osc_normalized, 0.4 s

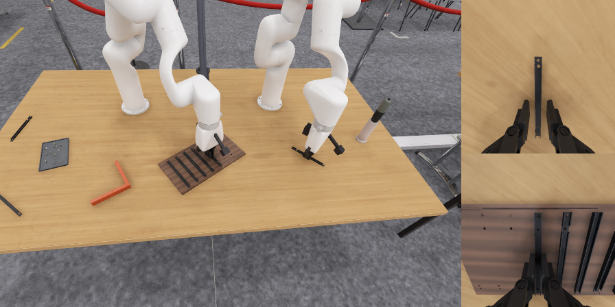R 393 6 797, -1 0 -100, 56 -83 -1, 9. L 421 415 792, 0 0 -100, 71 -70 0, 26. Camera 1005 -18 1514, -63 11 -77, 11 99 6

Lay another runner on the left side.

[0.002, 0.005, -0.022, 0.000, 0.000, 0.000, 1.00, 0.001, 0.002, -0.033, 0.000, 0.000, 0.000, 0.41]
